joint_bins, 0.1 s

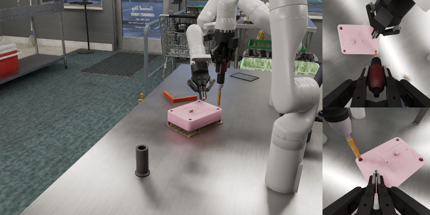R joints -21 52 -45 110 -17 38 115, 387 -70 103, -29 65 -71, 91 42 1, 2. L joints 54 19 -1 94 0 65 -24, 310 -23 249, 1 -2 -100, -50 -86 1, 29. Camera 152 1186 579, 29 -87 -39, -95 -32 0

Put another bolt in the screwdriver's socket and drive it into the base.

124 125 127 126 128 135 127 0 128 127 128 125 128 132 128 0
